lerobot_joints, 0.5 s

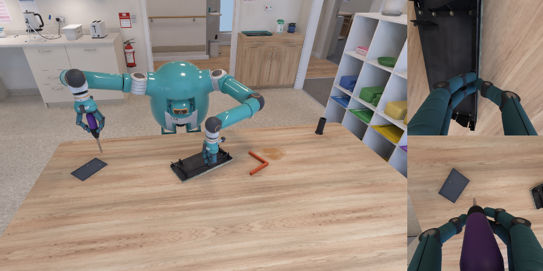R joints 110 98 -60 96 109 -104 -61, 474 -403 1021, 2 6 -100, 1 100 6, 24, tips 0 -20 144, 12 22 146, -12 20 146. L joints 104 52 -71 89 -84 91 84, 526 111 820, -14 -4 -99, 90 41 -14, 0, tips 0 6 144, 12 -5 145, -12 -4 146. Torso joints 376. Base. Camera 1442 -44 1586, -83 12 -55, 14 99 0
{"right_j1.pos": 109.8, "right_j2.pos": 98.4, "right_j3.pos": -60.4, "right_j4.pos": 96.3, "right_j5.pos": 108.9, "right_j6.pos": -104.2, "right_j7.pos": -60.7, "right_grip.pos": 19, "right_thumb_x.pos": 0.0, "right_thumb_y.pos": -19.8, "right_thumb_z.pos": 143.8, "right_index_x.pos": 11.5, "right_index_y.pos": 22.3, "right_index_z.pos": 145.8, "right_middle_x.pos": -11.5, "right_middle_y.pos": 20.1, "right_middle_z.pos": 145.9, "left_j1.pos": 104.4, "left_j2.pos": 51.7, "left_j3.pos": -70.8, "left_j4.pos": 89.0, "left_j5.pos": -84.0, "left_j6.pos": 90.7, "left_j7.pos": 84.5, "left_grip.pos": 0, "left_thumb_x.pos": 0.0, "left_thumb_y.pos": 6.4, "left_thumb_z.pos": 144.1, "left_index_x.pos": 11.5, "left_index_y.pos": -5.1, "left_index_z.pos": 145.2, "left_middle_x.pos": -11.5, "left_middle_y.pos": -4.2, "left_middle_z.pos": 145.8, "t1.pos": 375.8, "forward.pos": 0.0, "left.pos": 0.0, "turn_left.pos": 0.0}

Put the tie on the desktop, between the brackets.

{"right_j1.pos": 109.9, "right_j2.pos": 98.4, "right_j3.pos": -60.3, "right_j4.pos": 96.2, "right_j5.pos": 109.0, "right_j6.pos": -104.4, "right_j7.pos": -60.7, "right_grip.pos": 7, "right_thumb_x.pos": 0.0, "right_thumb_y.pos": 6.3, "right_thumb_z.pos": 131.7, "right_index_x.pos": 11.5, "right_index_y.pos": -1.9, "right_index_z.pos": 136.6, "right_middle_x.pos": -11.5, "right_middle_y.pos": -0.8, "right_middle_z.pos": 137.0, "left_j1.pos": 103.9, "left_j2.pos": 51.7, "left_j3.pos": -70.9, "left_j4.pos": 89.1, "left_j5.pos": -84.6, "left_j6.pos": 89.7, "left_j7.pos": 84.4, "left_grip.pos": 0, "left_thumb_x.pos": 0.0, "left_thumb_y.pos": -18.7, "left_thumb_z.pos": 129.0, "left_index_x.pos": 11.5, "left_index_y.pos": 16.7, "left_index_z.pos": 132.4, "left_middle_x.pos": -11.5, "left_middle_y.pos": 19.6, "left_middle_z.pos": 130.9, "t1.pos": 375.9, "forward.pos": 0.0, "left.pos": -0.1, "turn_left.pos": 0.0}
